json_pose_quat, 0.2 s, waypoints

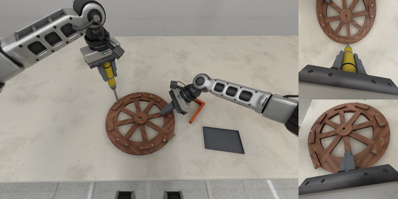R 433 -65 26, -15 66 -74, 97 23 0, 0. L 485 148 201, 0 0 -100, -60 80 0, 30. Base. Head 0 53. Camera 113 0 545, 60 0 -80, 0 -100 0
{"right": {"position": [0.433, -0.065, 0.026], "rotation": [0.285, -0.577, -0.731, -0.227], "gripper": 0.000}, "left": {"position": [0.485, 0.148, 0.201], "rotation": [0.001, -0.317, 0.949, 0.000], "gripper": 0.030}, "base": [0.000, 0.000, 0.000], "head": [0.001, 0.925]}

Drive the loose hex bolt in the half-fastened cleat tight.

{"right": {"position": [0.431, -0.065, 0.019], "rotation": [0.283, -0.578, -0.732, -0.222]}, "left": {"position": [0.469, 0.156, 0.207], "rotation": [0.000, -0.317, 0.949, 0.000], "gripper": 0.020}, "head": [0.000, 0.925]}
